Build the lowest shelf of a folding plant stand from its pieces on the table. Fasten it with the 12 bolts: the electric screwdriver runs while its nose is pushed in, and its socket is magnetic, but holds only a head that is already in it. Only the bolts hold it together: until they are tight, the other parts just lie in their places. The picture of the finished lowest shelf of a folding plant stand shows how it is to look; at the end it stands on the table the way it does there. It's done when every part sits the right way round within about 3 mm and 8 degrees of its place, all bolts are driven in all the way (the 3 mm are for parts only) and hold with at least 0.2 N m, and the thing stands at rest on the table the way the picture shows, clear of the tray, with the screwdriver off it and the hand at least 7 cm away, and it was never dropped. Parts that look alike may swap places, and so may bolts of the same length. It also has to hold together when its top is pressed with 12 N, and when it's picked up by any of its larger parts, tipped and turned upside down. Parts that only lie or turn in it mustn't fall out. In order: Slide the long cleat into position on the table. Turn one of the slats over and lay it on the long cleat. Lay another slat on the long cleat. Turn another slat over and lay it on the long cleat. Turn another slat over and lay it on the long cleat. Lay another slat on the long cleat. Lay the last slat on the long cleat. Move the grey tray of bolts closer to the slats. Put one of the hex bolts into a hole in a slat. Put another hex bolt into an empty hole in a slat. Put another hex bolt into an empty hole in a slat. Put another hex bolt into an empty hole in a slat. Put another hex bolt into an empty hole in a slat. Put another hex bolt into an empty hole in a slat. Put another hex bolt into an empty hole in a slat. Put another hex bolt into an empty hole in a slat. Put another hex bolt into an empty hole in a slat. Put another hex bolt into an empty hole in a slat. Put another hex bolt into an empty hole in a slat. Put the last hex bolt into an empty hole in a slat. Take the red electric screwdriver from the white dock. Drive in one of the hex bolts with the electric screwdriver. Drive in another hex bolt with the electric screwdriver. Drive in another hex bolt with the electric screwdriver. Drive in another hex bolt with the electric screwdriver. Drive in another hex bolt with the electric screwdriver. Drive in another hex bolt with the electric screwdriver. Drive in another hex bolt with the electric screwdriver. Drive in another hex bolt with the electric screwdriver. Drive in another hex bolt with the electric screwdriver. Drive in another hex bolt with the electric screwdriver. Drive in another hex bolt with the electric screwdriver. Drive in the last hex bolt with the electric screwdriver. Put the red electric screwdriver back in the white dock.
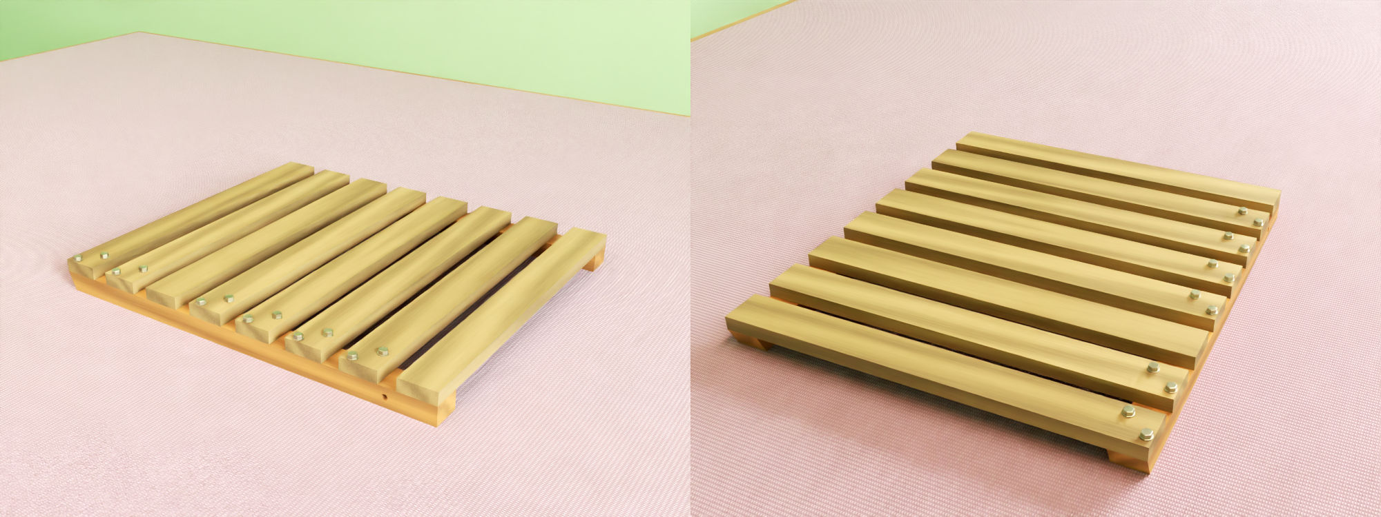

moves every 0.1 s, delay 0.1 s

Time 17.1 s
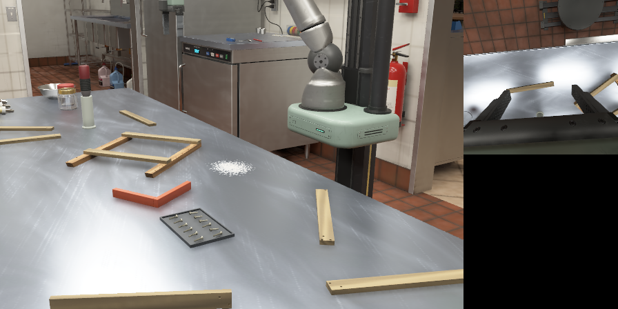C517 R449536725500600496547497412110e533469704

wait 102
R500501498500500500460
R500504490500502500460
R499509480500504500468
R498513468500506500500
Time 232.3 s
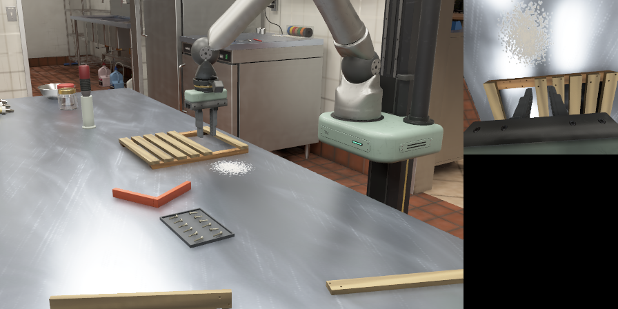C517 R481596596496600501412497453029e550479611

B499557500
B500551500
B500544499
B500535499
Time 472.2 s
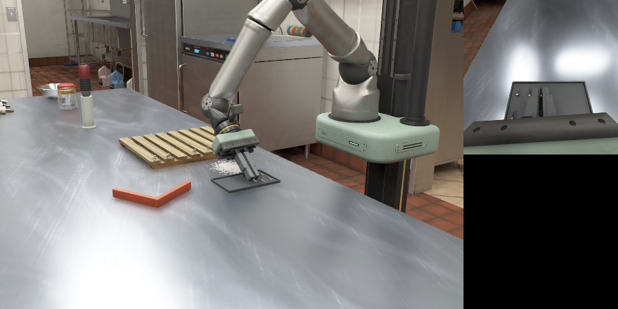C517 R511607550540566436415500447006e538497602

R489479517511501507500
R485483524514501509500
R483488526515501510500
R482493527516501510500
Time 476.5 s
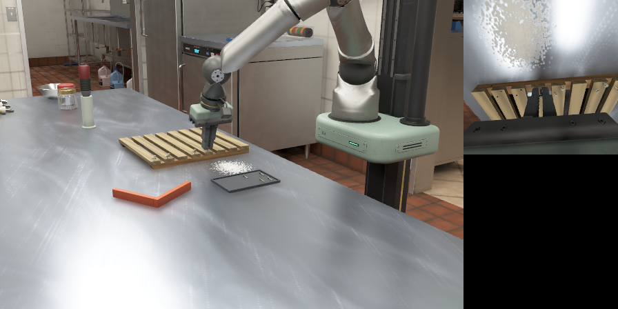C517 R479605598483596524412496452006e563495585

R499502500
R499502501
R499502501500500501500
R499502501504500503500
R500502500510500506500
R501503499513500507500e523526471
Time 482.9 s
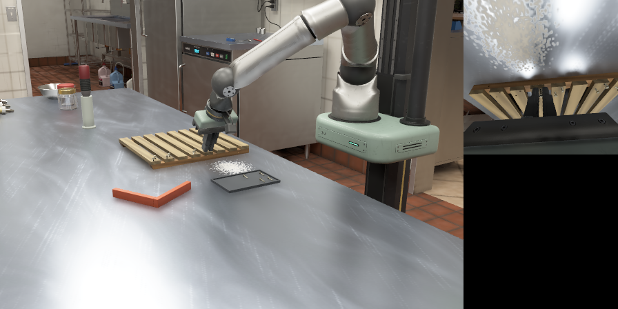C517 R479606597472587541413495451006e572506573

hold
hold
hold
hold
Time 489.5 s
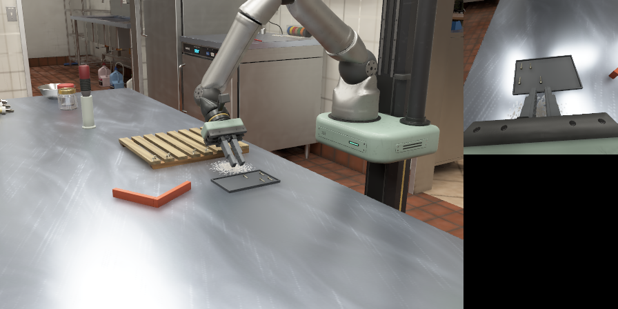C517 R501605567533565432410500456014e534494612

hold
hold
hold
hold
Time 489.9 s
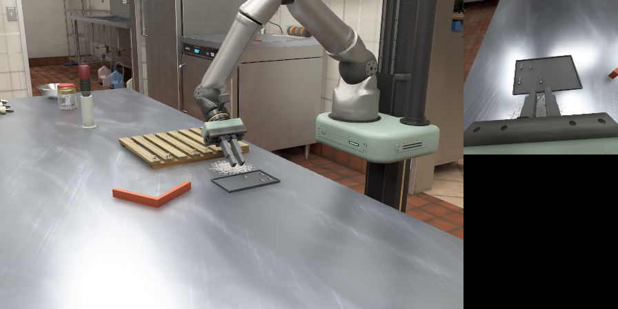C517 R501605567533566432410500456014e534494612

hold
hold
hold
hold
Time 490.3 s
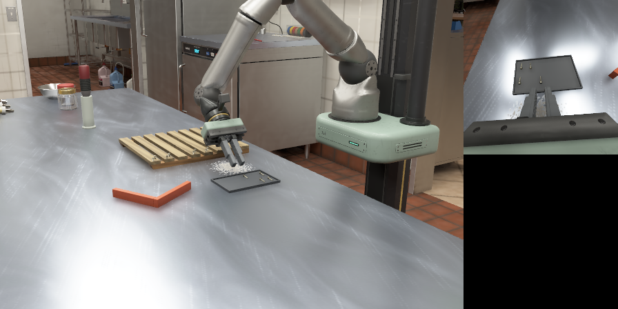C517 R501605567533566432410500456014e534494612

hold
hold
hold
hold
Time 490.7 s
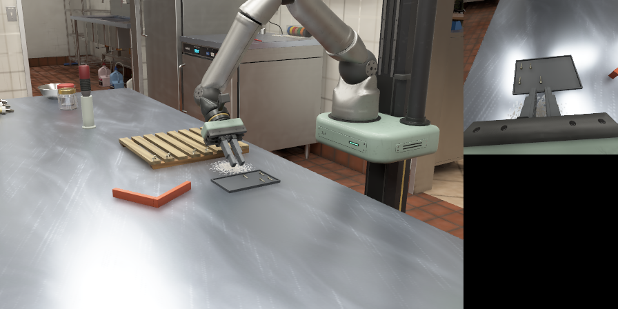C517 R501605567533566432410500456014e534494612

hold
hold
hold
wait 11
R502501497
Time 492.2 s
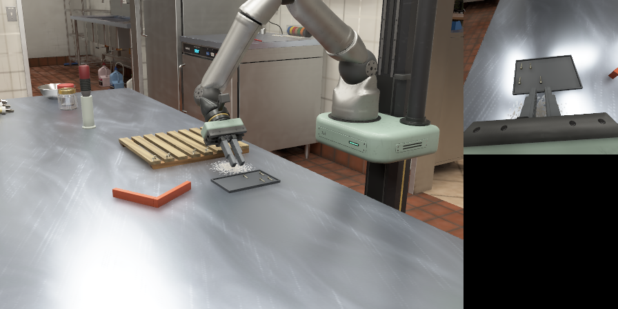C517 R501605567533566432410500456014e534494612

R505502491500499500500
R507503486e504503490
R508503485500498500500
R507504487
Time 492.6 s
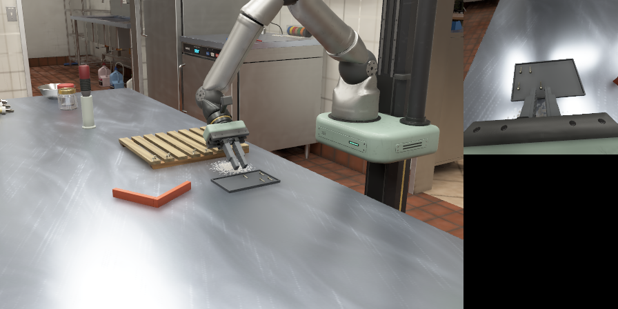C517 R503606562534566433411500455014e534494610

R504506491
R503506494
R502506497
R501505499
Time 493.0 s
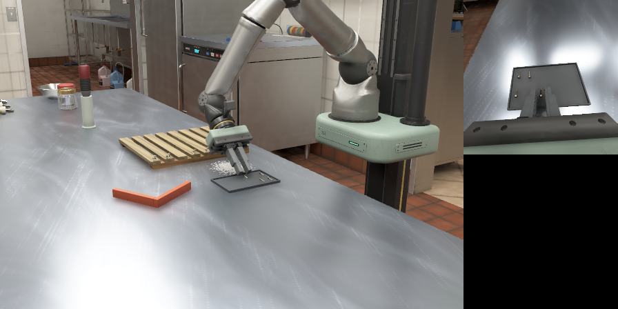C517 R505608559535566433411500454014e535496607

hold
hold
R500501500500500500486
hold
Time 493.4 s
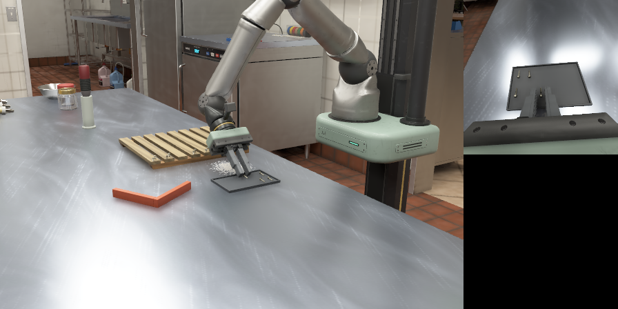C517 R505609559535565433411500454013e534497607

hold
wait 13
R500495501501500500500
R499486503502500501500
R497480510506500504500
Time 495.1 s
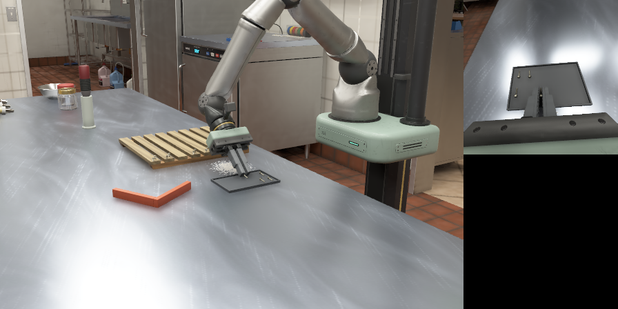C517 R505608559535566433411500454006e535496607

R494479519511500506500
R491482525515500508500
R490487527516500509500
R491493527516500509500
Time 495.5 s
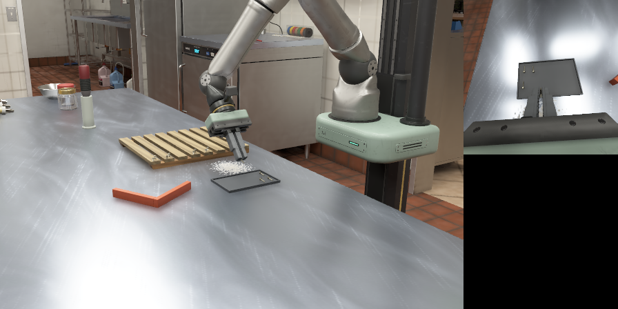C517 R503600566528578444411499454006e544486609

R491497527517500510500
R491499526517500510500
R491499527517500509500e519495490
R490499527517500509500
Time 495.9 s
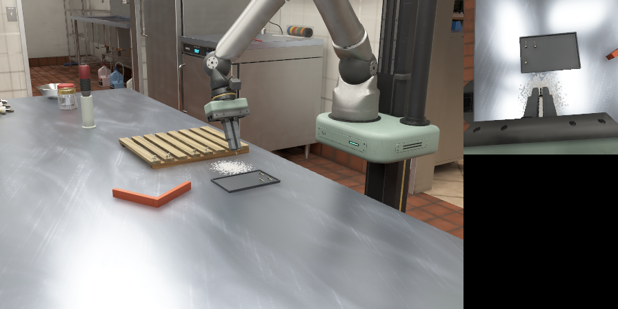C517 R499598578516592465411498454006e553481609

R490500526517499510500
R491500526516499510500
R491500527516500509500
R491500528517501509500
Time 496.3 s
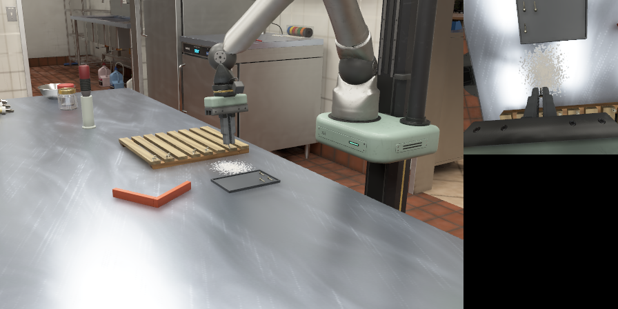C517 R494598590502599489412496453006e560479604

R490501527517500510500
R491501525516500509500
R492502523514500508500
R494505517511500506500
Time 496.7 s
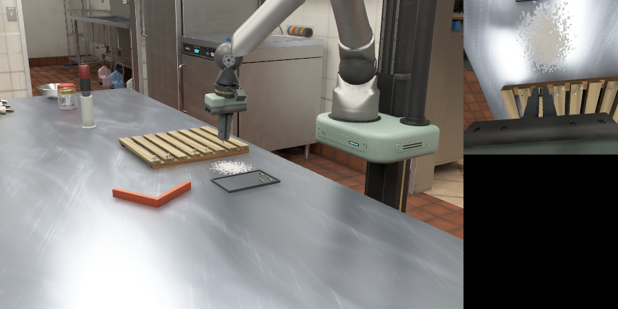C517 R490599602488598513412496452006e567482597

R497509510506500503500
R499509504503500501500
R500505501
hold
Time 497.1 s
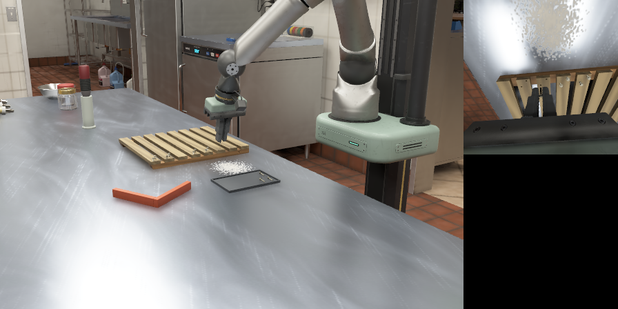C517 R488602607483596524412496452006e568486591

hold
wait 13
R500502501
R500504501
R500504500
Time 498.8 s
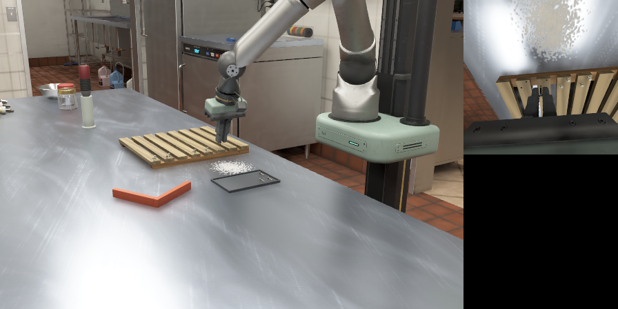C517 R489603607483596524412496452006e568487591

R500503500
R500503500
R500503500
R500502500
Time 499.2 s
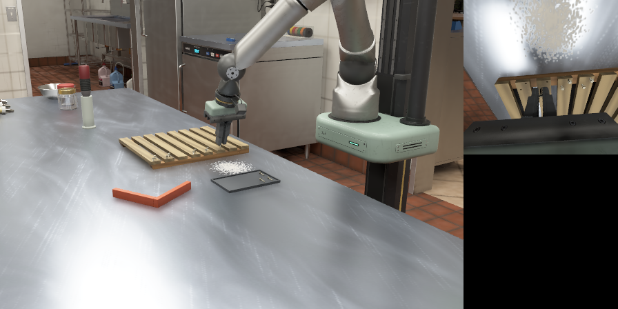C517 R488604607483596524412496452006e567487590

R500501501
hold
R500501501500500501500
R500501501504500503500
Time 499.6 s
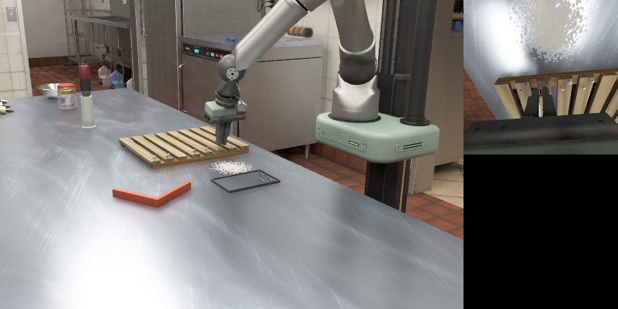C517 R488605607482596524412496452006e566487590

R500502500510500505500
R501502499513500507500
R501501499513500508500
R501501499508500505500
